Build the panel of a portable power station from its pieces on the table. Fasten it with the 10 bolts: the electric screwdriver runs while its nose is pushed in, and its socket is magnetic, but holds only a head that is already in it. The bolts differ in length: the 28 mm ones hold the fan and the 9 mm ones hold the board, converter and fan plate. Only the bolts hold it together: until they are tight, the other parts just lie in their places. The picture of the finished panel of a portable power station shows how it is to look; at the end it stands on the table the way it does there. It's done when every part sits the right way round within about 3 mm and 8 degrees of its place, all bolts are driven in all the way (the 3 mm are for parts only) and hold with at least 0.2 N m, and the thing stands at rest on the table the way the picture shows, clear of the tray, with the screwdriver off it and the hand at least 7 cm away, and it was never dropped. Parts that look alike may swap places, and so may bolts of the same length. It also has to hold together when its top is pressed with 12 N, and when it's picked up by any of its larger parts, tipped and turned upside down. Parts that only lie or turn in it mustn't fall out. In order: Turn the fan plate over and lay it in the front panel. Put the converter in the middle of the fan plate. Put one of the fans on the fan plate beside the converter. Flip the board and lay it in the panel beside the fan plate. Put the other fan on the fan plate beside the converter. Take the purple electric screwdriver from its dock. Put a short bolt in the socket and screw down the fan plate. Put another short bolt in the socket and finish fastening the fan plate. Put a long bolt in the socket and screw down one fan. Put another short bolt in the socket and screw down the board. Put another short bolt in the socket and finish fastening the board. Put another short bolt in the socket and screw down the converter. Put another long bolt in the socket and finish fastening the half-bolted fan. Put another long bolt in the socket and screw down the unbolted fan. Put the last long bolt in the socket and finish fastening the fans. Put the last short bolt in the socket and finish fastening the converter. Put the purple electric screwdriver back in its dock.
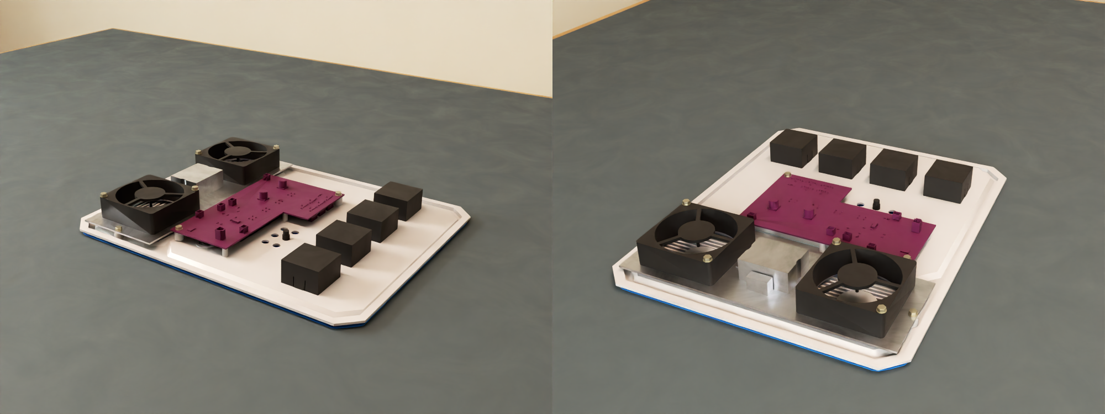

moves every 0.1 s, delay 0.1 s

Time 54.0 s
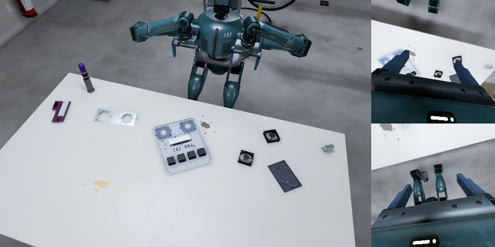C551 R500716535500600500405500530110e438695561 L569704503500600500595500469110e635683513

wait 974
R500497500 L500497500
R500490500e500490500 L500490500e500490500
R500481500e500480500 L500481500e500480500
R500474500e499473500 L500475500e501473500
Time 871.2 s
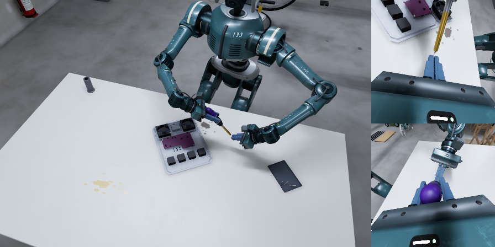C551 R538731443588544485491485402032e470715524 L557761437441569543545484588001e650698453

R498496499522529494500
R498496500518524495500
R498496502507510498500
R499495503497498501500
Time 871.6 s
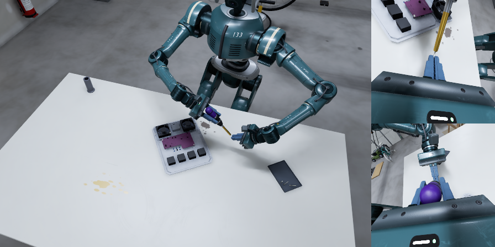C551 R538731442583544465454517413032e463715530 L557761437441569543545484588001e650698453

R500495503495495502500
hold
R500496503
hold
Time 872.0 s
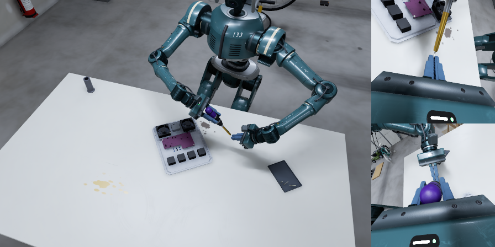C551 R538731442583545467456516412032e463715530 L557761437441569542545485588002e650698453

L499494503
hold
hold
hold
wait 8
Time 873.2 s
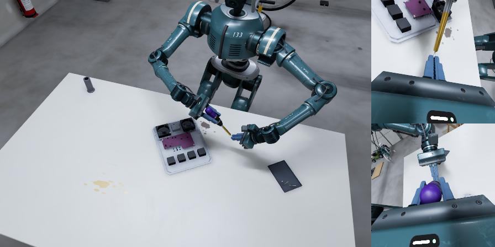C551 R538731442583544467456515411032e463715530 L557761437441569543545484588002e650698453

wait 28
R499495503
R498493504
R497492505
R498492505500500500500
R499494504
R499495504
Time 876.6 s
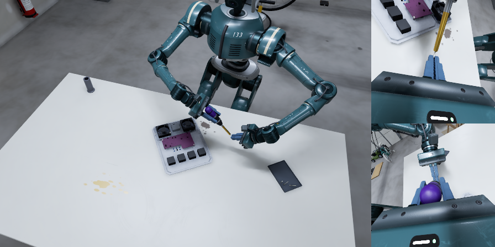C551 R537731443583544466456515411032e462715530 L556761437441568543546485588002e650698453

R498496504
R498495503
R499494503500500500500
R500494503
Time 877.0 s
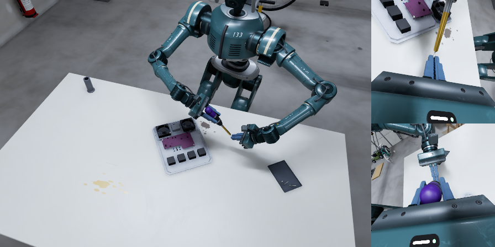C551 R537731442583544466456515411032e463715531 L557761437441568543545484588002e650698453

R501493503
R501494504
R500494505
R499495506
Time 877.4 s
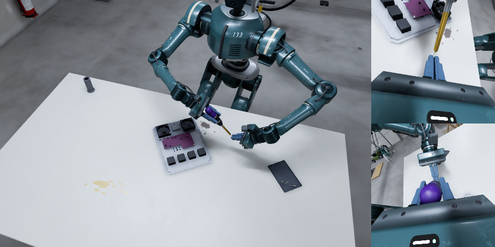C551 R538731442583545466456515412032e463715530 L557761437441568543545484588002e650698453

R499495506499498500500
R499495505495494501500
R500495505491488502500
R500495506485480504500
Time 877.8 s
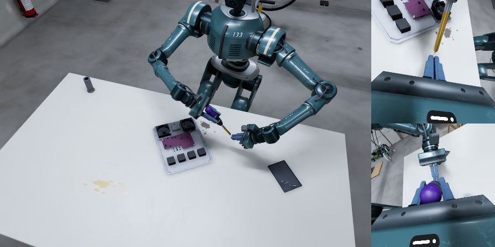C551 R538731443584544467458512410032e463715530 L557761437441568543546484588002e650698453

R500495507479474506500
R500496508476471507500
R499496508476471507500
R499496508476470507500
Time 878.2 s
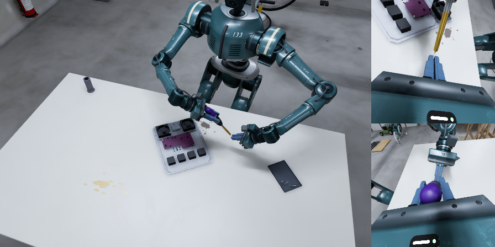C551 R538731444589544484490485402032e469715525 L557761437441568543545485588002e650698453

R498497508477471507500
R498497507477472507500
R498497506481476505500
R499496505492489503500
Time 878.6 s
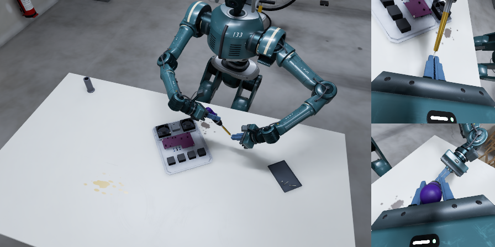C551 R537732445586550505531455417032e477709517 L557761437441568543545485588001e650698453

R499494504502502500500
R499494504504505499500
hold
hold
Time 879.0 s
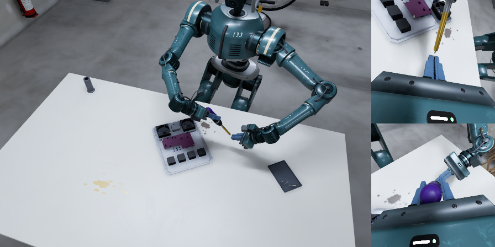C551 R537732446585552508537451421032e478708516 L557761437441568543545484588002e650698453

R499495504
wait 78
L500494503500500500514
L499495503
hold
